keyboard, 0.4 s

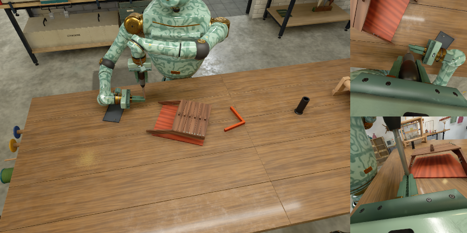R -180 994 962, 99 9 6, 6 0 -100, 3. L -171 846 962, 0 100 0, -100 0 -7, 34. Base. Camera 1068, 0 77 64, 100 0 0

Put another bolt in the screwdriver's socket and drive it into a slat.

R> z2 L> r6 x34
